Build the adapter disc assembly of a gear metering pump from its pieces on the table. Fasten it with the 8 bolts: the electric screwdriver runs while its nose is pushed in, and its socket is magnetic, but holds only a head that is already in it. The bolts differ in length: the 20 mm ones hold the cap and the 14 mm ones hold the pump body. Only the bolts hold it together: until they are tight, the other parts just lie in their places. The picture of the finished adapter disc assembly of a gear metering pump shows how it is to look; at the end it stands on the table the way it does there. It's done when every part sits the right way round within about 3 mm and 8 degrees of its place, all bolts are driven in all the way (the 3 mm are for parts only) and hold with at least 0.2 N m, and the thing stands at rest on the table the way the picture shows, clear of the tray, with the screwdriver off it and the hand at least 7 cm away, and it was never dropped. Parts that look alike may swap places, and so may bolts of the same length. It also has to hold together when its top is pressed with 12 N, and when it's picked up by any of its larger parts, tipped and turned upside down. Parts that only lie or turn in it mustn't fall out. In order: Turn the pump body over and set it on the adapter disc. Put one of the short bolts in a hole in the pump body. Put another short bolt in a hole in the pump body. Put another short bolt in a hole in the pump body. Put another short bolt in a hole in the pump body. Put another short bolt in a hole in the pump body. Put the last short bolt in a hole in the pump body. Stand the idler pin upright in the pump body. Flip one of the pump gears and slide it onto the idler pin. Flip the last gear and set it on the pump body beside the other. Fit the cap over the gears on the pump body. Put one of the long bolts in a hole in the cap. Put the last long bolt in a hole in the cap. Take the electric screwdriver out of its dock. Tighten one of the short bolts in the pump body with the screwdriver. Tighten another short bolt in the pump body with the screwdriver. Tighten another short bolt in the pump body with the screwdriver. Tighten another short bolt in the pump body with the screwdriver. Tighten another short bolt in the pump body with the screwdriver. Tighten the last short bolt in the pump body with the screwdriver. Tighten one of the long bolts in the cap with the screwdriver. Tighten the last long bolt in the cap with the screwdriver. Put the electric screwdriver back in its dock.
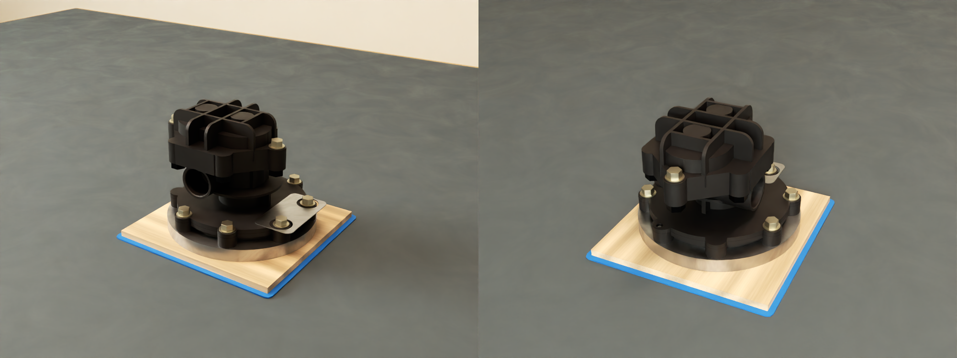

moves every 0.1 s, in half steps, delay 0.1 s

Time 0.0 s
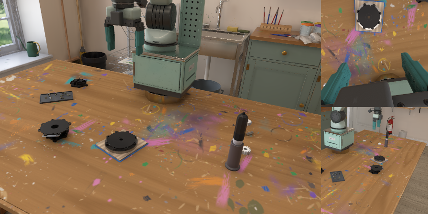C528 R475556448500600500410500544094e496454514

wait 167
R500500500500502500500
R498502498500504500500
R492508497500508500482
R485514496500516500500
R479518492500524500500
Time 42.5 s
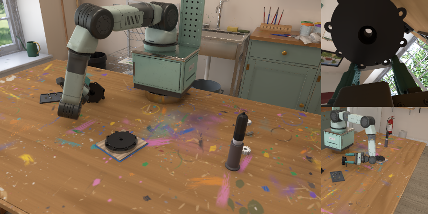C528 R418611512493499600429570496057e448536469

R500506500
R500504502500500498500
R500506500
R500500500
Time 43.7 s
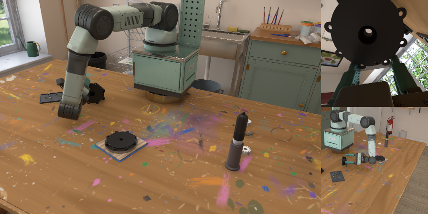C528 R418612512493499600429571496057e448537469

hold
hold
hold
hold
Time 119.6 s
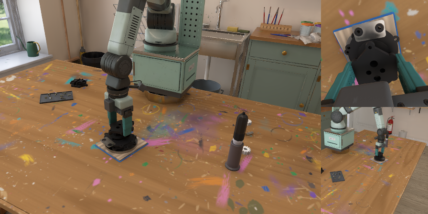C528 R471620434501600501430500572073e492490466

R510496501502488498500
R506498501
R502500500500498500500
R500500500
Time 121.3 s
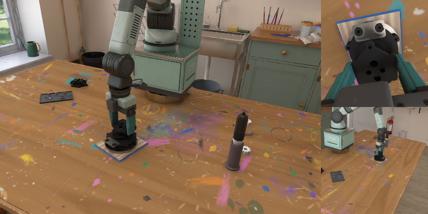C528 R473620434502600502424500565073e492489466

R500504498
R500504498
hold
R502500500
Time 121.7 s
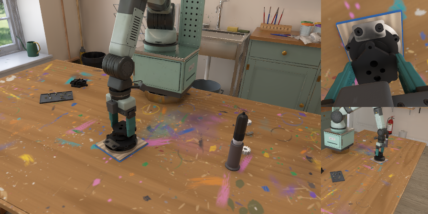C528 R473621434502600502424500565073e492490465

R502500502
R502502504
hold
R498502502
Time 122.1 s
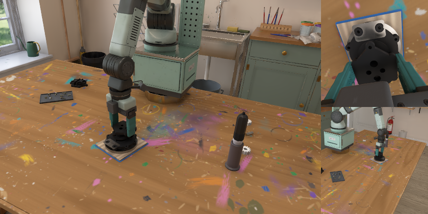C528 R473621434502600502424500565073e492490465

hold
R498502500
hold
R500504500
hold
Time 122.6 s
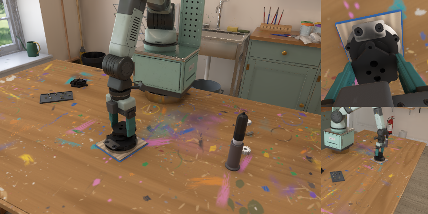C528 R473622434502600502424500565073e492491465

hold
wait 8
R500502500500500500517
hold
hold
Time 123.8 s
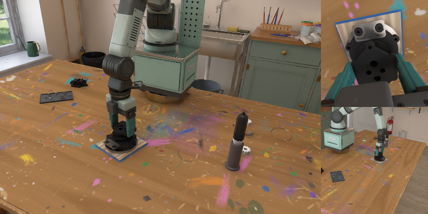C528 R473622434502600502424500565074e492491465

hold
R500500500
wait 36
R500496500
R498490500
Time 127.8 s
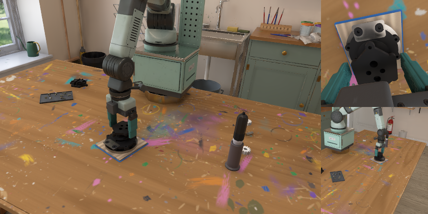C528 R473622434502600502424500565090e492491465

R494482503502498500500
R489474507504498498460
R476468517506498495460
R459468531510498495460
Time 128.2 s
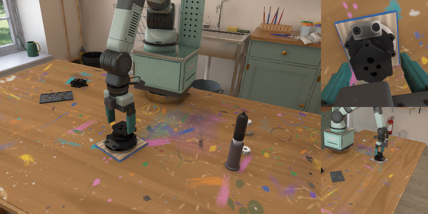C528 R471617435503600504424500565090e492488467

R444472542515496492460
R433476552517496490460
R430486558519496490466
R427492564521494488500e452516503
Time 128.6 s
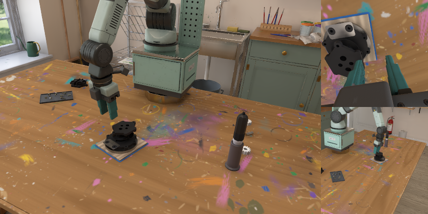C528 R458611445508599515422498562033e484486471

R429498566521494488500
R429502568521496488500
R433504568521496488500
R433504570521494488500
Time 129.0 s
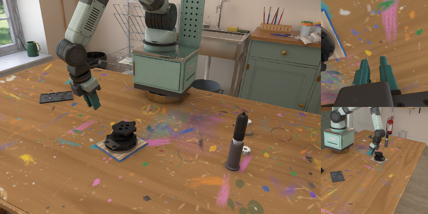C528 R442611460517594530419496559021e473490471

R432504576521494486500
R430504578521496486500
R432508578519496488500
R434512576519496488500
